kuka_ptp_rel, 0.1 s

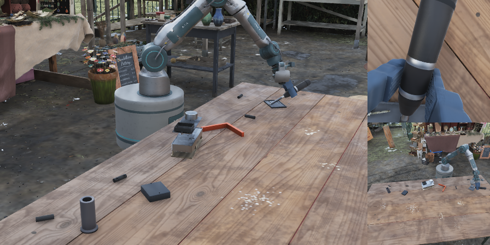R joints -34 39 101 -47 14 -138, 620 353 60, 51 14 -85, 53 -83 18, 30. Torso joints 77. Base. Camera 1203 -1803 703, -46 82 -34, 87 49 1

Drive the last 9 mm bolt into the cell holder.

PTP_REL {A1 -0.01, A2 -0.27, A3 0.14, A4 0.35, A5 0.09, A6 -0.36}
GRIP(0.0)
